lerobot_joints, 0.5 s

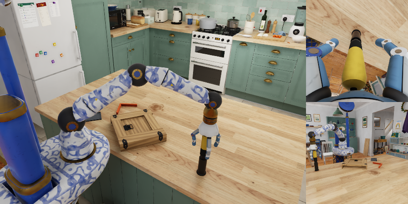R joints 35 54 -33 66 28 68 21, 419 -466 163, 0 0 -100, 2 -100 0, 99, tips 0 -58 147, 50 29 147, -50 29 147. Torso joints 534. Base. Camera -387 -743 868, 71 51 -49, 58 -81 0
{"j1.pos": 35.5, "j2.pos": 54.1, "j3.pos": -32.7, "j4.pos": 65.5, "j5.pos": 28.2, "j6.pos": 68.0, "j7.pos": 21.4, "grip.pos": 70, "thumb_x.pos": 0.0, "thumb_y.pos": -57.9, "thumb_z.pos": 146.9, "index_x.pos": 49.7, "index_y.pos": 29.2, "index_z.pos": 147.0, "middle_x.pos": -49.7, "middle_y.pos": 28.8, "middle_z.pos": 147.1, "t1.pos": 533.8, "forward.pos": 0.0, "left.pos": 0.0, "turn_left.pos": 0.0}

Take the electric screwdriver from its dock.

{"j1.pos": 35.7, "j2.pos": 55.0, "j3.pos": -32.3, "j4.pos": 65.9, "j5.pos": 28.5, "j6.pos": 66.7, "j7.pos": 21.1, "grip.pos": 70, "thumb_x.pos": 0.0, "thumb_y.pos": -58.0, "thumb_z.pos": 146.9, "index_x.pos": 49.6, "index_y.pos": 28.6, "index_z.pos": 147.0, "middle_x.pos": -49.5, "middle_y.pos": 28.8, "middle_z.pos": 147.1, "t1.pos": 533.7, "forward.pos": 0.0, "left.pos": 0.0, "turn_left.pos": 0.0}
